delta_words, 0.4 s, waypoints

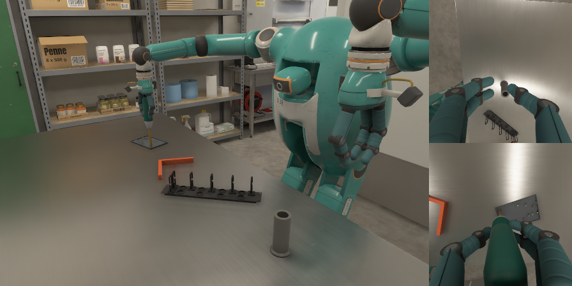R -281 348 1248, 1 100 2, -54 -2 84, 26, tips 0 -22 144, 12 22 146, -12 21 146. L 235 218 494, 0 100 0, -85 0 -52, 22, tips 0 20 145, 12 -19 147, -12 -18 146. Base. Camera 1259, -1 36 93, 100 2 0

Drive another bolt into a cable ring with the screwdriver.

R right 3 up 1 away 6 cw 7 close 15t500525488i500480492m500479492 L right 0 open 1t500499500i500500500m500500500 B500500500
